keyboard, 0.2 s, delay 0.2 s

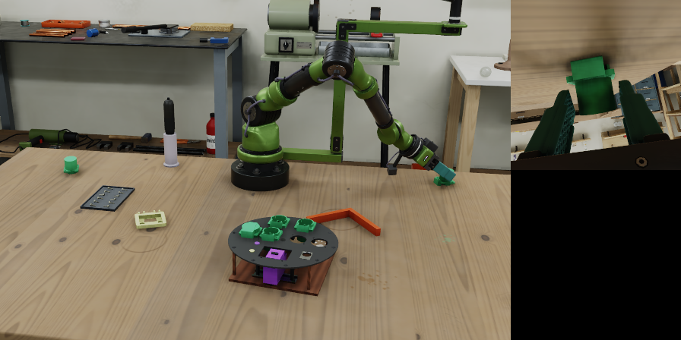R 550 669 1723, 79 59 13, -16 0 99, 47. Camera 1466, 0 36 93, 100 -1 0

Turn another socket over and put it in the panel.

> x23
